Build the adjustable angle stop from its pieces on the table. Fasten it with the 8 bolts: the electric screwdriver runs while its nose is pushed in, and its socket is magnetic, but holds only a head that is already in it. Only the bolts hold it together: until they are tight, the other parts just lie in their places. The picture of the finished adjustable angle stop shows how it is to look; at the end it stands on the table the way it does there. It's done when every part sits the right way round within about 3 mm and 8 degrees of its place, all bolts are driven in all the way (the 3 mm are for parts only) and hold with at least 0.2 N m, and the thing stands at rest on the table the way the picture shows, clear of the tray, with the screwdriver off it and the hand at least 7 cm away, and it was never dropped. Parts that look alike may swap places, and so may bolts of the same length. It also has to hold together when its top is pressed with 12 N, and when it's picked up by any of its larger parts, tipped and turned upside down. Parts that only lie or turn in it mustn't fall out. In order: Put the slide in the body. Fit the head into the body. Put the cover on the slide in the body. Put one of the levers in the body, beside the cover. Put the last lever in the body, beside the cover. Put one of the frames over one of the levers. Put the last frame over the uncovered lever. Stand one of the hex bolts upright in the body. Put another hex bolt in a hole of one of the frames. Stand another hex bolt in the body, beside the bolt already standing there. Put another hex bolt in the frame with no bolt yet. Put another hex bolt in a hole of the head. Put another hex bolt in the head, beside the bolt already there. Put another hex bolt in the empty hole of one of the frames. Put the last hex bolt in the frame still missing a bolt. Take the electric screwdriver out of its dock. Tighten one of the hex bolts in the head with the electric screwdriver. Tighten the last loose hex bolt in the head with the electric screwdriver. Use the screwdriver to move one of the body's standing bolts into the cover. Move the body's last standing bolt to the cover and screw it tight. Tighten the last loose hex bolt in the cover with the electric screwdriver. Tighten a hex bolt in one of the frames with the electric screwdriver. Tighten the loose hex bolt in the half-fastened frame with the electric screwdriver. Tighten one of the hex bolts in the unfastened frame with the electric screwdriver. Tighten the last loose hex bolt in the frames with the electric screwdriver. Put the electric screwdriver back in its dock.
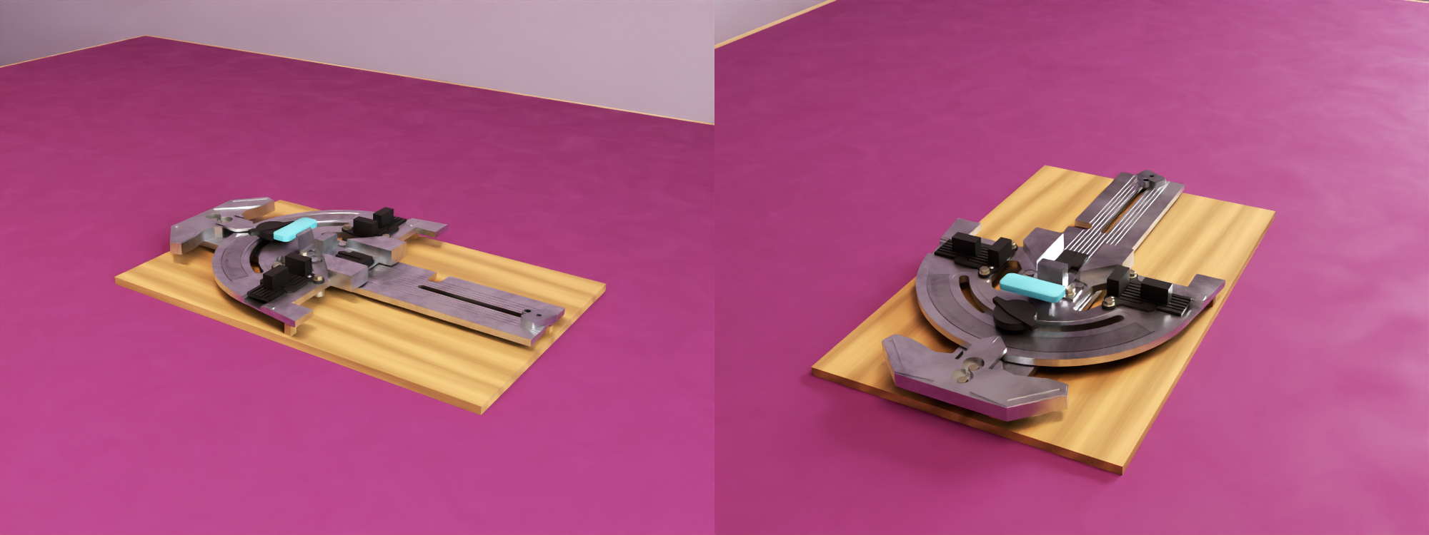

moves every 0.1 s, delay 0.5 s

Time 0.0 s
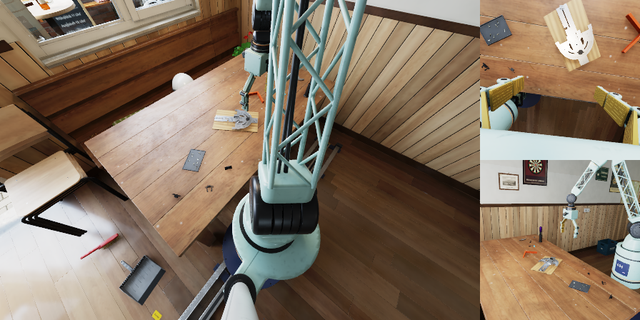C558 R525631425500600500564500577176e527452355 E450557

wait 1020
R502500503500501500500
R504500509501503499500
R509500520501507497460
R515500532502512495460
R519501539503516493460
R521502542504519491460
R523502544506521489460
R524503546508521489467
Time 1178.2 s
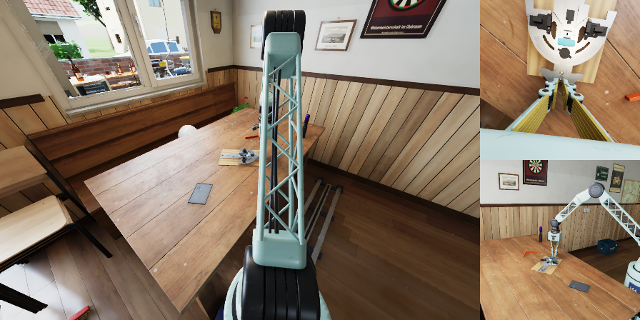C537 R546662488505600500504500600011e534497402 E444537

hold
hold
hold
hold
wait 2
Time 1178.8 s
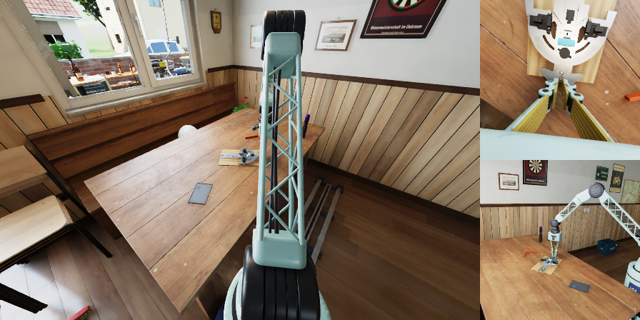C537 R546662488505600500504500600011e534497402 E444537

hold
hold
hold
hold
hold
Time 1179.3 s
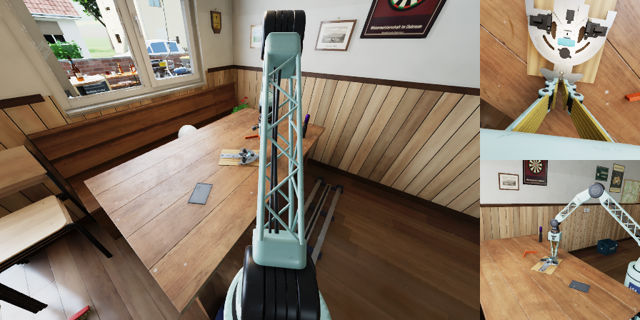C537 R546662488505600500504500600011e534497402 E444537

hold
hold
hold
hold
hold
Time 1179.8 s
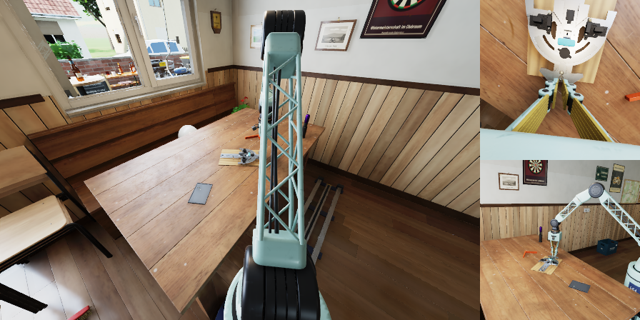C537 R546662488505600500504500600011e534497402 E444537

hold
hold
hold
hold
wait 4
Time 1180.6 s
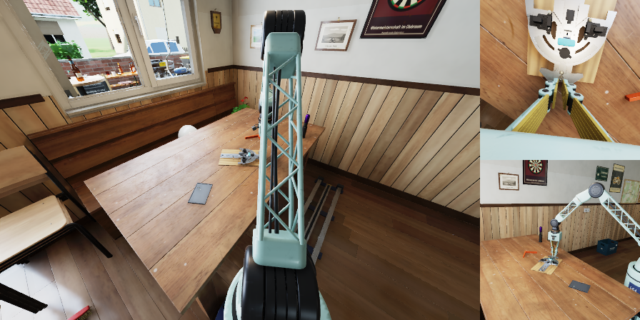C537 R546662488505600500504500600011e534497402 E444537

hold
hold
hold
hold
R500502500500500500489
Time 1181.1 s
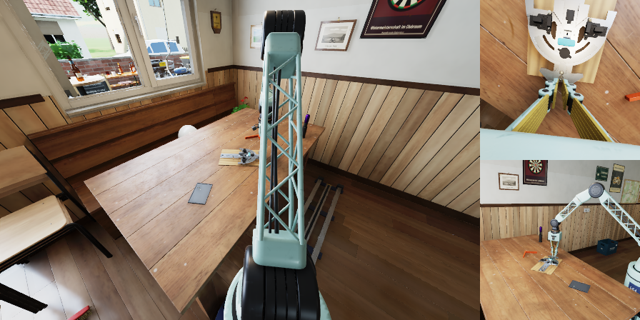C537 R546662488505600500504500600011e534497402 E444537

R500501500
hold
hold
hold
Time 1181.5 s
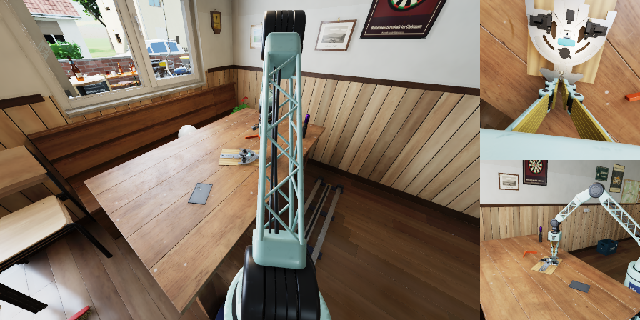C537 R546662488505600500504500600011e534497402 E444537

hold
hold
hold
hold
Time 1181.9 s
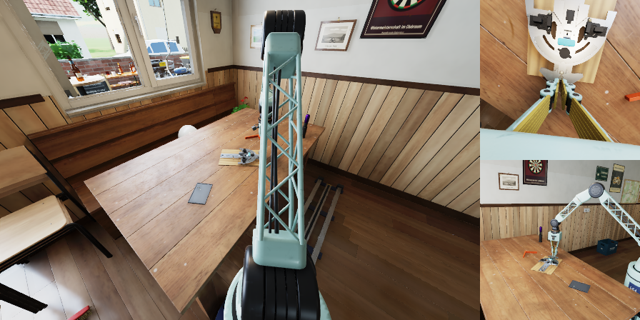C537 R546662488505600500504500600005e534497402 E444537

hold
hold
hold
hold
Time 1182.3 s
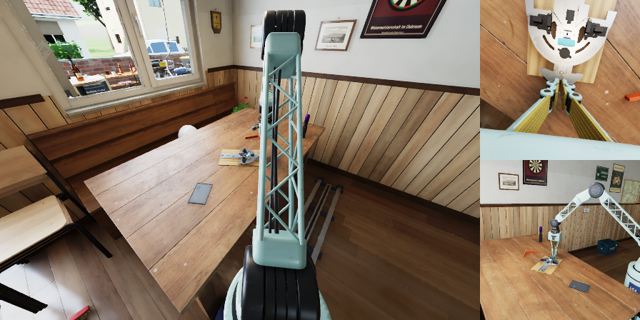C537 R546662488505600500504500600005e534497402 E444537

hold
hold
hold
hold
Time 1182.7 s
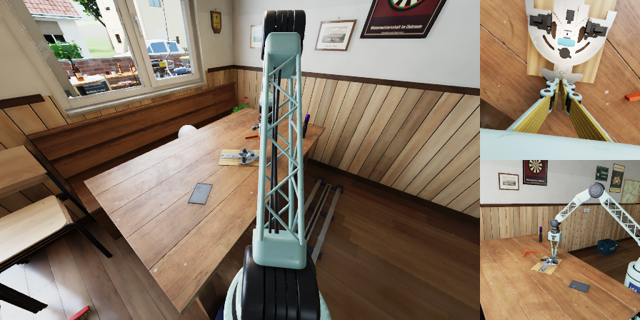C537 R546662488505600500504500600005e534497402 E444537

hold
hold
hold
hold
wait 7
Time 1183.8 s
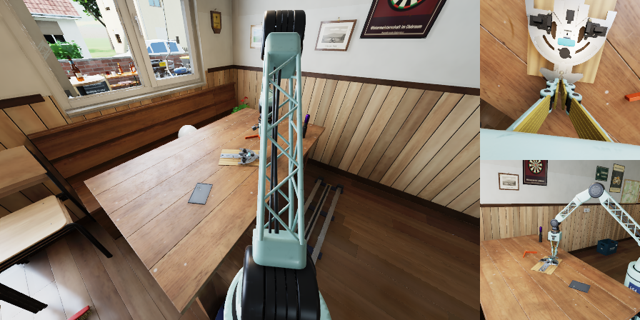C537 R546662488505600500504500600005e534497402 E444537

hold
hold
hold
hold
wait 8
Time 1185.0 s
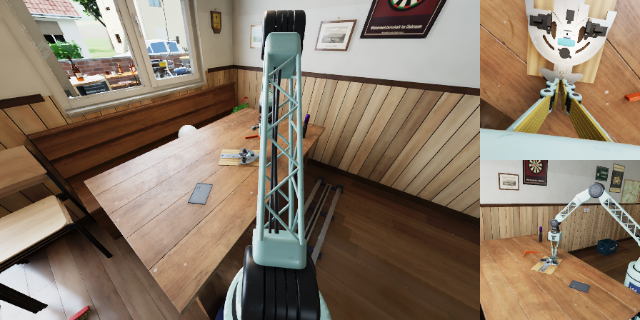C537 R546662488505600500504500600005e534497402 E444537

hold
hold
hold
hold
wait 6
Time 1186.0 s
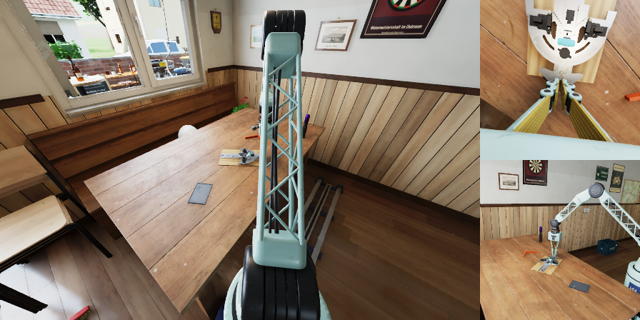C537 R546662488505600500504500600005e534497402 E444537

hold
hold
hold
hold
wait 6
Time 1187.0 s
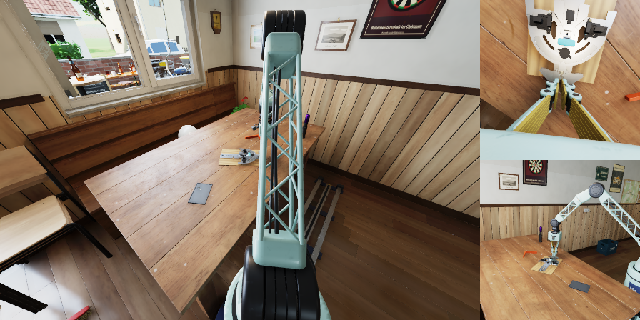C537 R546662488504600500504500600005e534497402 E444537

hold
hold
hold
hold
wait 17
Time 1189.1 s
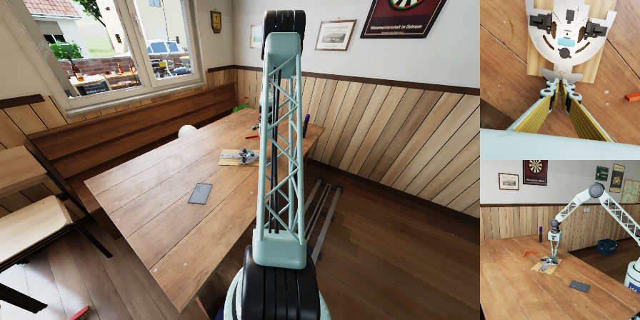C537 R546662488504600500504500600005e534497402 E444537

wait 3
R499497500
R499491500
R494480498499500497500
R487471495498501491500
R474472491496502485500
R463480489495501480500
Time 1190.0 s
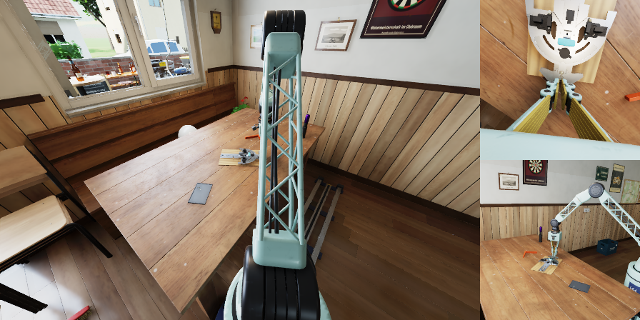C537 R546662488504600500504500600005e534497402 E444537

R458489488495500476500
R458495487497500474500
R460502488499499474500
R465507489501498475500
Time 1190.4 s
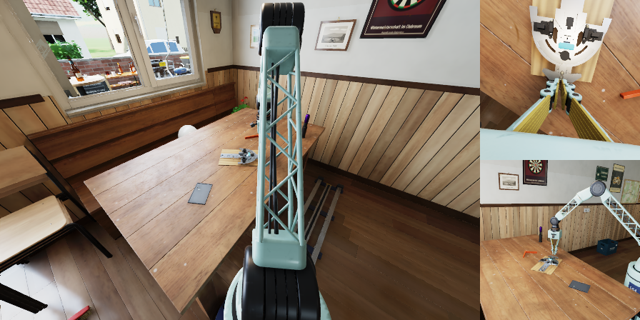C537 R542652487512599499505501600005e526492398 E444537

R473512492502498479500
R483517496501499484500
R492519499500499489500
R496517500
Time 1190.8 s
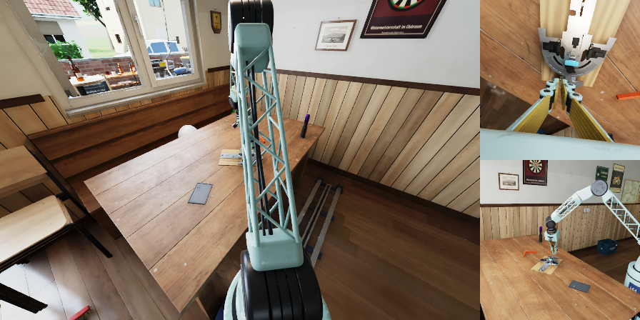C537 R524648481543590495506503600007e500495398 E444537

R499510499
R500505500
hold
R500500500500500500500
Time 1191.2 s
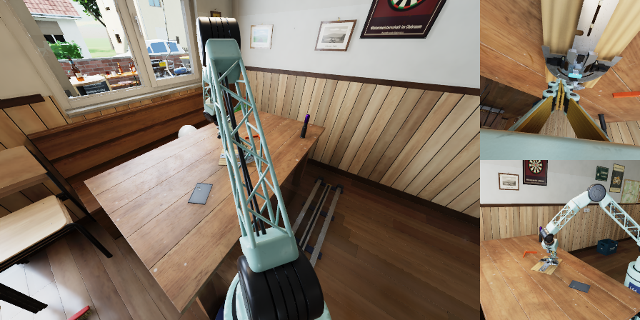C537 R515653478565576498504499600000e483506403 E444537

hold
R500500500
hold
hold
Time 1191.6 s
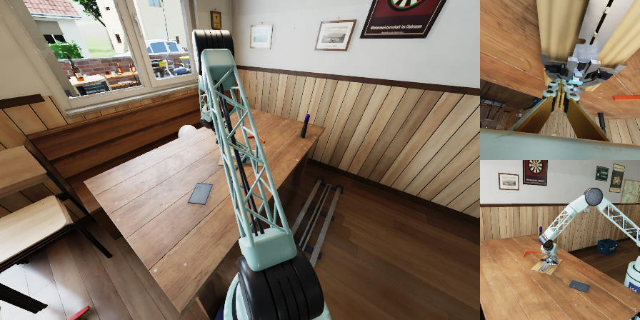C537 R514657478568574498504499600000e482508404 E444537

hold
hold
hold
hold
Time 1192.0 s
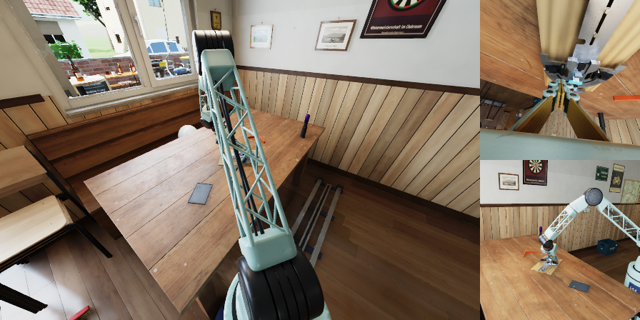C537 R514657478568574498504499600000e482508404 E444537

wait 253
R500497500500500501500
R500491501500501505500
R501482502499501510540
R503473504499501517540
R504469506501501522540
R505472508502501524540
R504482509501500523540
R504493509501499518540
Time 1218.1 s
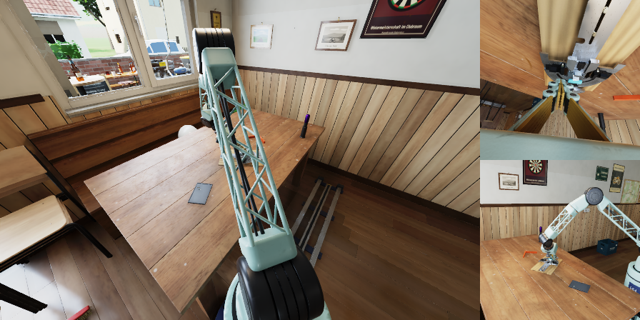C537 R514653479563578497505500600000e486504402 E444537

R503501507501499512540
R501503503500500506540
R501501501500500502540
R500500500501500501538
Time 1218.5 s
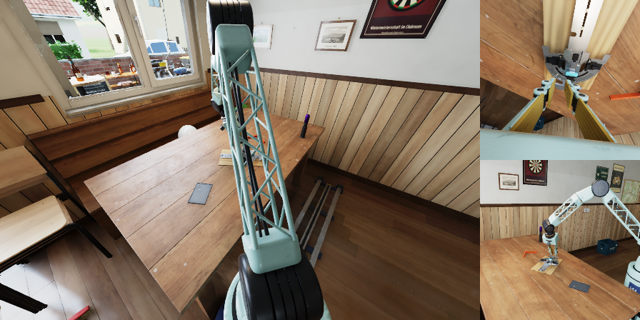C537 R515642482536593498505500600049e502490393 E444537

hold
hold
hold
hold
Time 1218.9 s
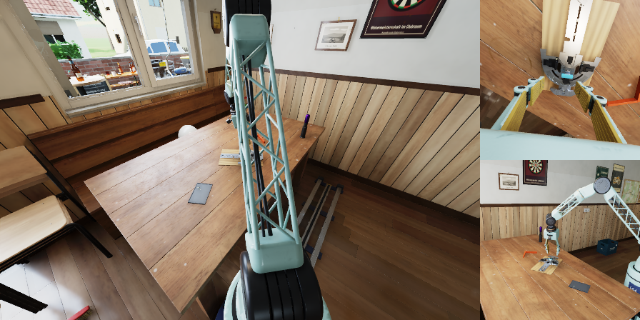C537 R516643484526597499504500600106e507488393 E444537

hold
hold
hold
hold
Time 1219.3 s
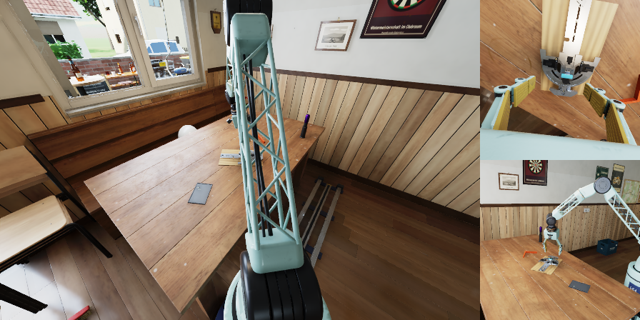C537 R516643484525597499504499600130e508488393 E444537

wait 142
R500500500500501500500
R500499499500504501500
R501497497500509503460
R503496496500517507460
R504496497500524510460
R507496497500528512460
R506497496499531513461
R506498497497532513500
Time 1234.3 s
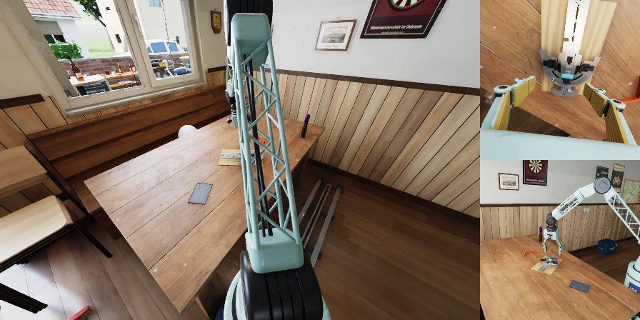C537 R517642483524597498511499599128e509488392 E444537

R505500497496531513500
R506500496495531514500
R505500495494531514500
R505502495493531514500
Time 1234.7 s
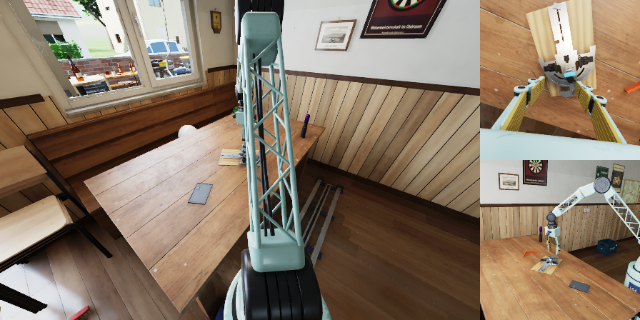C537 R519640481504600491555505583063e518487393 E444537

R505502495493531514500
R507502496492530515500
R507503496490530515500
R506504497489529515500
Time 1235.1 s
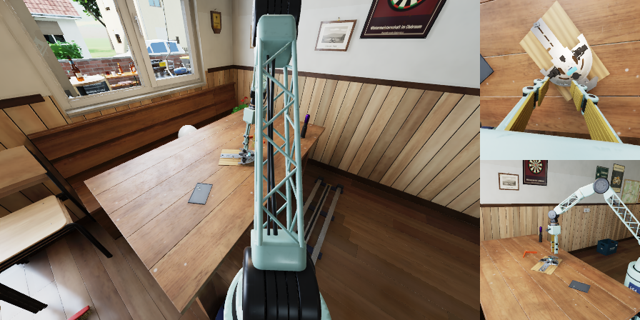C537 R521640480480597488584523549060e529489395 E444537

R505504497489529516500
R504505497488528516500
R504506497487528516500
R504507498486527516500
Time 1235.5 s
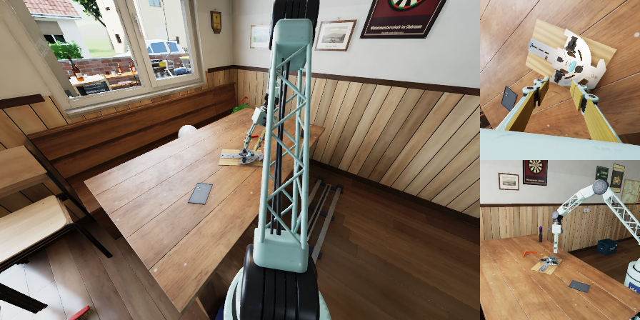C537 R523641478460591489591541510060e542492396 E444537

R505506497486527517500
R505507497485526517500
R505508496484525517500
R505509498484525517500
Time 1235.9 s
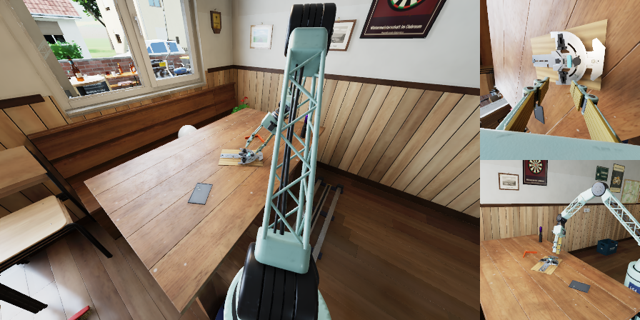C537 R524643477438578496574557464060e555496397 E444537

R504508498484525518500
R503510498483524518500
R503511498483523518500
R503512498483522518500
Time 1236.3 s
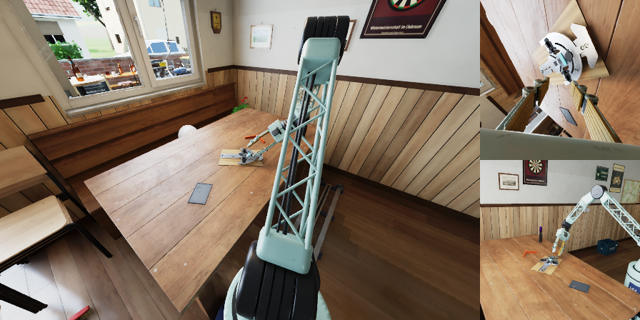C537 R526646476422562507539557428060e567503399 E444537

R504512498482522518500
R503513498483521517500
R502512499485518515500
R502510499489513511500
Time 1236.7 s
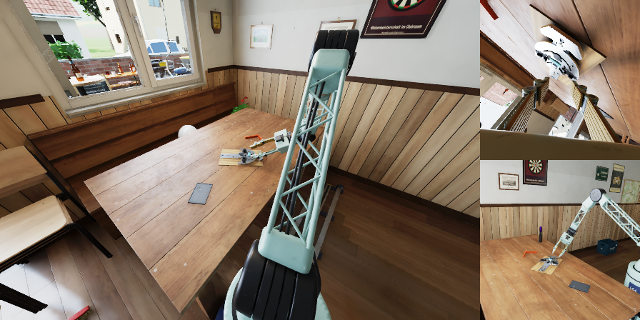C537 R528651476413543526490536407060e577510401 E444537

R501506500493508507500
R500503500496504503500
R500501500499501501500
hold
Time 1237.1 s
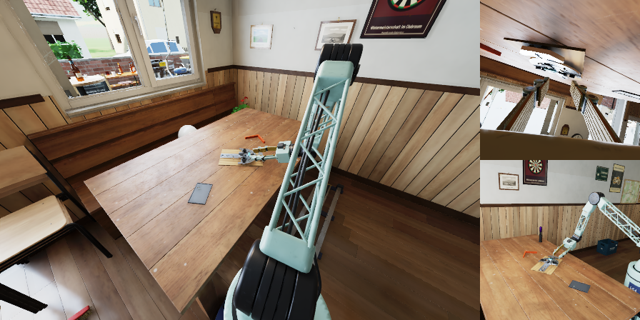C537 R529656475414532541460509409060e584518404 E444537

hold
R499500500
hold
hold
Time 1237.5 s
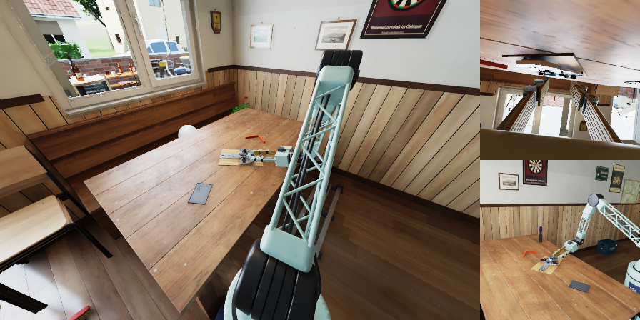C537 R530657475416529546452500412060e585520405 E444537

hold
hold
hold
hold
hold
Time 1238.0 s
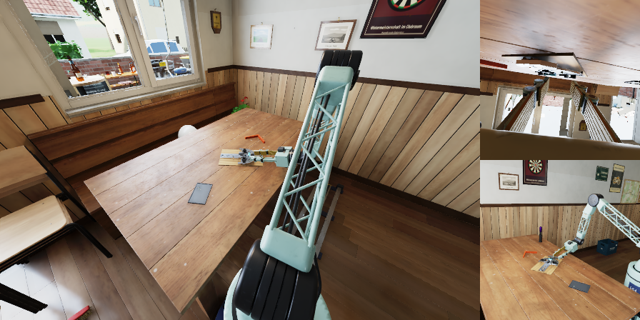C537 R530657475416529546453500412060e585520405 E444537

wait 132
R500502500500500500460
R499505500500500500460
R499505500500500500460
R499502500
R499502500500500500465
R498505500
R499507501
R500506500500501500500
R500505500
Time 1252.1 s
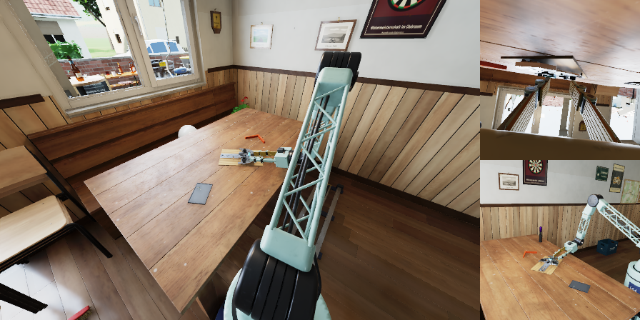C537 R529659475416529546453500412040e585522406 E444537

R500504500
R500504500
R500503500
R500502500
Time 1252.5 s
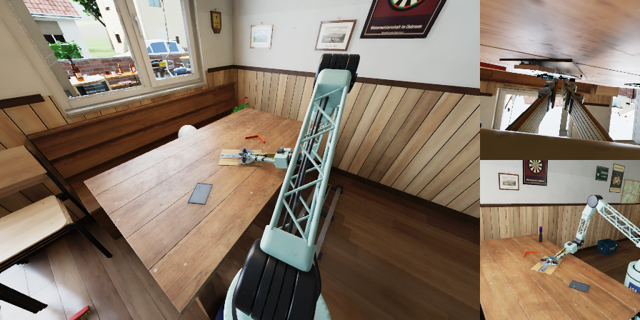C537 R529661475416528546452500412012e585524407 E444537

hold
hold
hold
hold
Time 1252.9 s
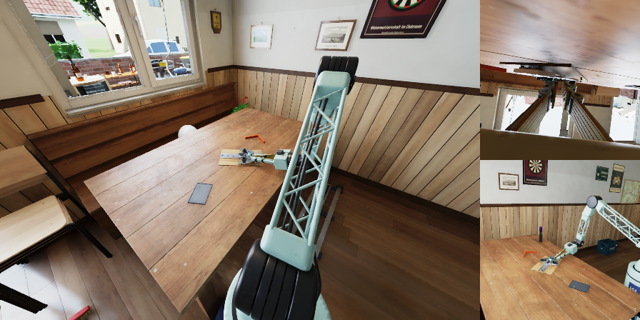C537 R529663475416528546452500412012e586525407 E444537

hold
hold
hold
hold
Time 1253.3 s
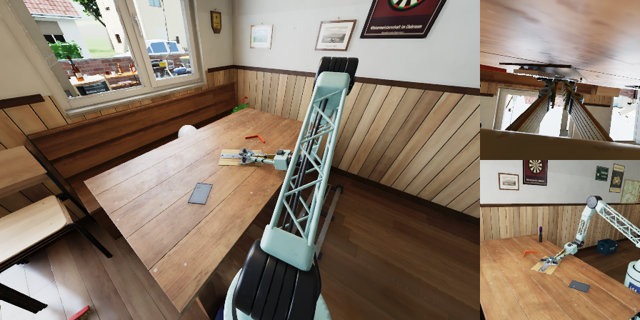C537 R529663475416528546452500412012e586525408 E444537

hold
hold
hold
hold
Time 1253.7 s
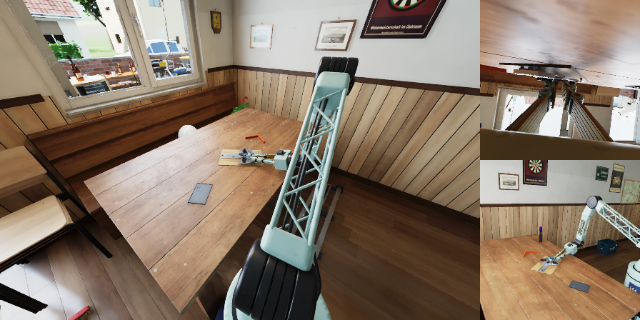C537 R529663475416528546452500412012e586525408 E444537

hold
hold
hold
hold
hold
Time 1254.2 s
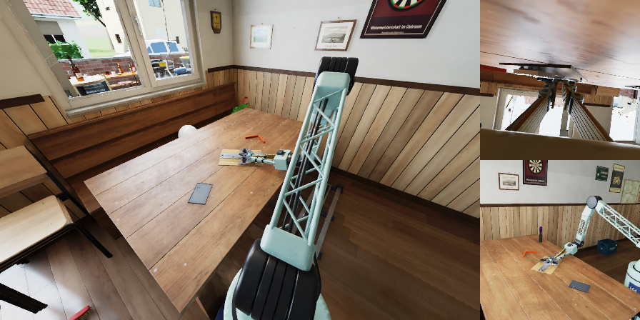C537 R529663475416528546452500412012e586525408 E444537

hold
hold
hold
hold
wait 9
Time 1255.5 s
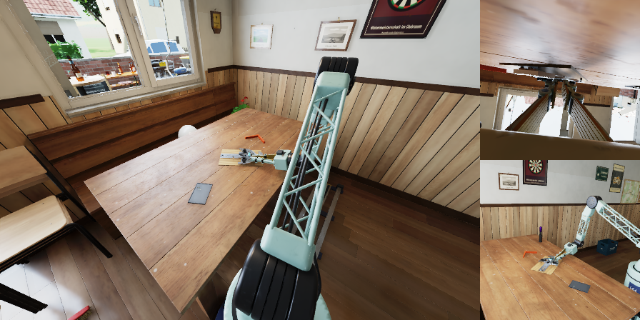C537 R529663475416528546452500412012e586525408 E444537

hold
R499501500500500499487
hold
hold
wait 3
